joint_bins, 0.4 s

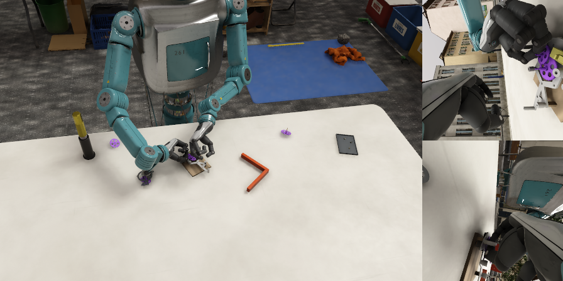R joints 50 29 -40 57 110 -94 -162, 501 -155 790, 29 75 -59, -90 43 11, 0, tips 18 39 106, 19 51 108, 7 44 67. L joints 43 -4 -56 78 -21 -33 -5, 604 -131 862, 84 2 -54, -24 91 -34, 9, tips 18 -30 106, 18 -65 108, 6 -43 74. Torso joints 260. Base. Camera 1375 -532 1876, -61 33 -72, 44 90 4

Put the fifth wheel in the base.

128 128 128 128 128 128 128 0 128 128 129 128 128 128 128 128 128 128 128 128 128 128 128 128 23 128 128 128 128 128 128 128 128 128 128 128 128 128
